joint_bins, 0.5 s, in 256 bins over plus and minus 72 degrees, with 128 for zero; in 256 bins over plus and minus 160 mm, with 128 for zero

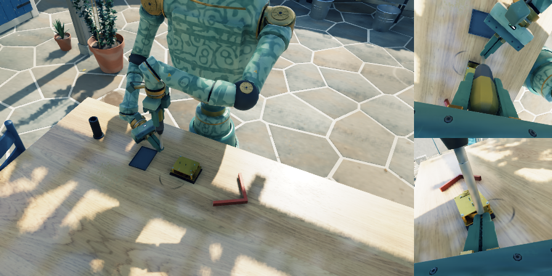R joints 3 24 -26 93 105 -52 112, 395 -68 84, 33 88 -35, 94 -35 0, 2. L joints 75 3 -80 91 113 -123 41, 400 -55 249, 0 -1 -100, -100 -8 0, 31. Torso joints 399. Base. Camera 1056 404 983, -64 -26 -72, -41 91 3

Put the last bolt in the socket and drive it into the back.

128 128 128 127 128 128 127 1 123 127 133 128 127 121 96 0 130 128 128 128
